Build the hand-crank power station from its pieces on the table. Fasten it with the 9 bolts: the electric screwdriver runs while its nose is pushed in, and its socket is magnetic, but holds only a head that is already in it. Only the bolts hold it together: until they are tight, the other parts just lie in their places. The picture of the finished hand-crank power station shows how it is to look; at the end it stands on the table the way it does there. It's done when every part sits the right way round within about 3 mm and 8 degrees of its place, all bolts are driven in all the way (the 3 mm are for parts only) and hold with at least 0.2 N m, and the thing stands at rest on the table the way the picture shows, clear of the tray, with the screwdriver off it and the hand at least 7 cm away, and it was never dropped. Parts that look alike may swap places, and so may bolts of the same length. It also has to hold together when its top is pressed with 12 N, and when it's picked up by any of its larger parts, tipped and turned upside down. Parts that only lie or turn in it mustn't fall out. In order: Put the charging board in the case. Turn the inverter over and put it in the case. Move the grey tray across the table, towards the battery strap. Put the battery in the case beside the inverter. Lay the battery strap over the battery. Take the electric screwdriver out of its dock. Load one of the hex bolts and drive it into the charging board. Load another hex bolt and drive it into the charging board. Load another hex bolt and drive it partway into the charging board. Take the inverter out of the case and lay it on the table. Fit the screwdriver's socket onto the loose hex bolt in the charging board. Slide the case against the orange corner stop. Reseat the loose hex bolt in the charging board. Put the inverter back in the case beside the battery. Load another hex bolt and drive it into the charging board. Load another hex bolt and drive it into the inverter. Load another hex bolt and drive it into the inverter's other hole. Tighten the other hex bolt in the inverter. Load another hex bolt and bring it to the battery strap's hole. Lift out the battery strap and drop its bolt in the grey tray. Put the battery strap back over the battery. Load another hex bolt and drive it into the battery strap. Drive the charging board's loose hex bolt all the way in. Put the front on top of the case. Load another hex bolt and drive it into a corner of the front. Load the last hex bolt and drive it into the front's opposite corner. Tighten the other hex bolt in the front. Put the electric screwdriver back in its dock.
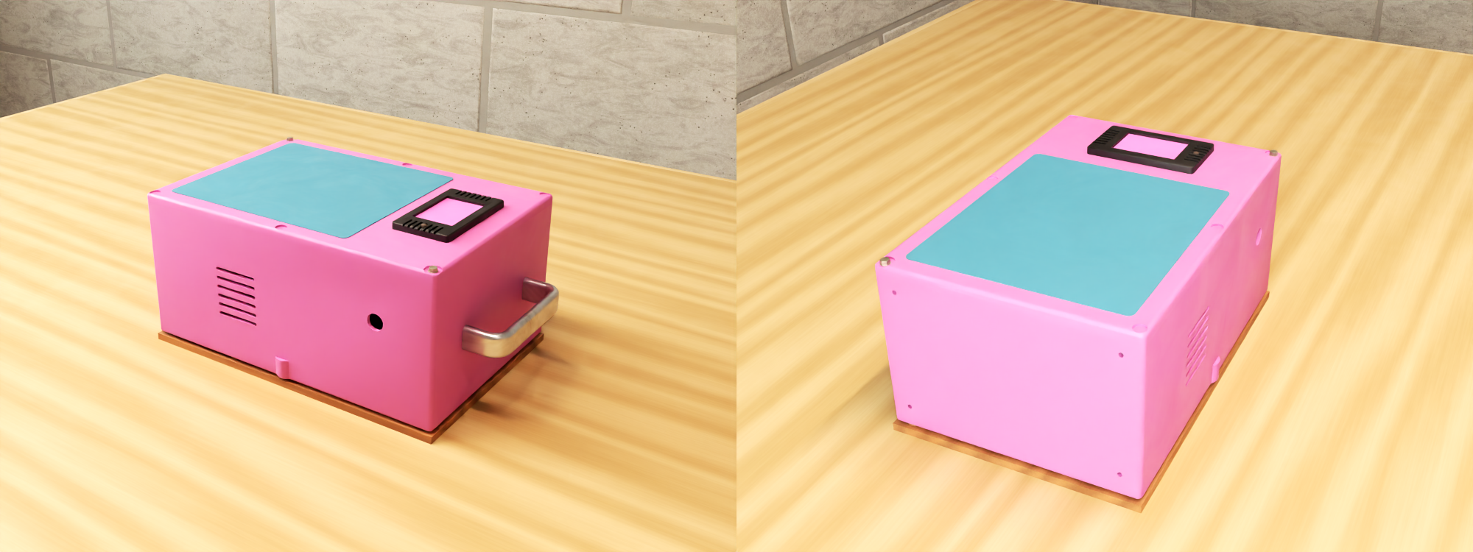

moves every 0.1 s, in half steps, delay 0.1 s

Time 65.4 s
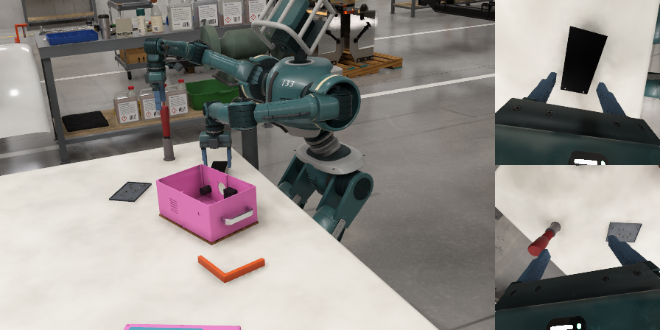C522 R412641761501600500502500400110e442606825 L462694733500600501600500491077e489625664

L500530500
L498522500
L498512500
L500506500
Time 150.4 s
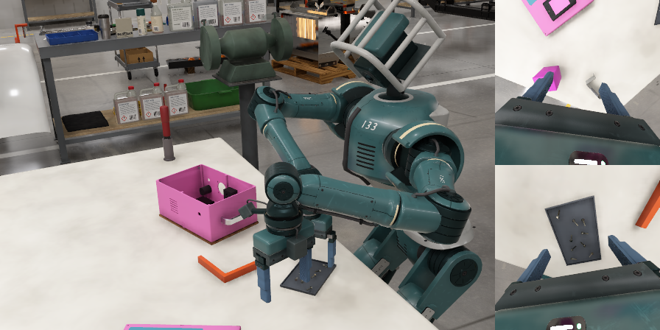C522 R530693564500600500412500547110e507607630 L510654473500600500577500564087e582620480

L489558406498470500500
L489552412498472500500
L491546422498474500500
L492532444498482500500
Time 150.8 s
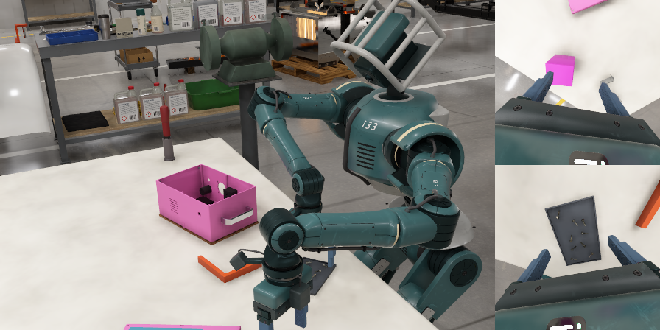C522 R530693564500600500412500547110e507607630 L508666453500600500561500579087e577622481

L493518464498488502500
L497508484
L498502496
hold
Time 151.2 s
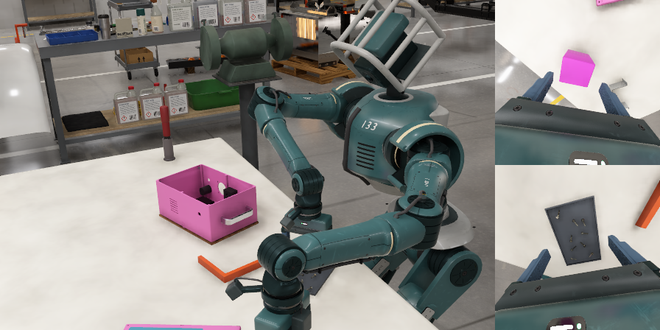C522 R530693564500600500412500547110e507607630 L508671444499600500553500585087e572623482

hold
hold
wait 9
L500504500
L498508500
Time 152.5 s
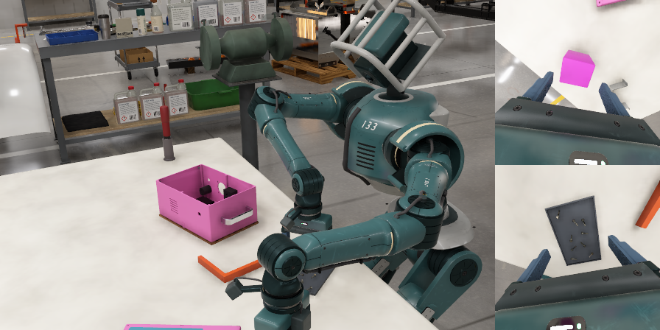C522 R530693564500600500412500547110e507607630 L507670444499600500553501585087e572623482

L498516498
L496526498500502500500
L496532500
L498532500
